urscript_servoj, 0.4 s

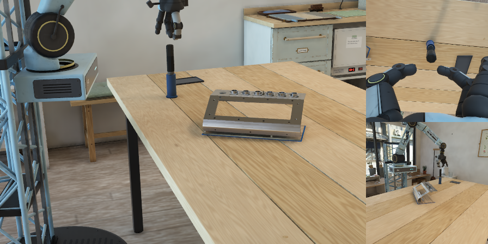R joints -21 26 36 109 -19 52 -39, 452 458 245, 0 -1 -100, -26 97 -1, 46, tips 0 -36 158, 30 125 157, 0 33 160, -30 125 157. Torso joints 464. Camera 409 -1680 579, 3 95 -31, 100 -4 -3
servoj([-0.3698, 0.4509, 0.6215, 1.8979, -0.3331, 0.9032, -0.6764])
rq_move(178)
set_thumb([0.000, -0.036, 0.158])
set_index([0.030, 0.125, 0.157])
set_middle([0.000, 0.033, 0.160])
set_ring([-0.030, 0.125, 0.157])
set_torso([0.464])

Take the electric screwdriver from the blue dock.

servoj([-0.3900, 0.4613, 0.6223, 1.8877, -0.3363, 0.9004, -0.6567])
set_thumb([0.000, -0.036, 0.157])
set_index([0.030, 0.124, 0.157])
set_middle([0.000, 0.034, 0.160])
